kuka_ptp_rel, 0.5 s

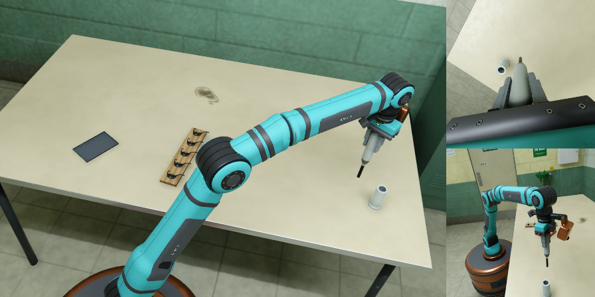R joints 28 26 60 0 95 -17, 809 -394 258, 1 -1 -100, 18 98 0, 30. Base. Camera -300 -555 1199, 59 39 -71, 60 -80 5

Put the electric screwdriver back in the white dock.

PTP_REL {A1 3.06, A2 5.70, A3 -9.89, A4 0.27, A5 4.48, A6 -1.62}
GRIP(1.2)
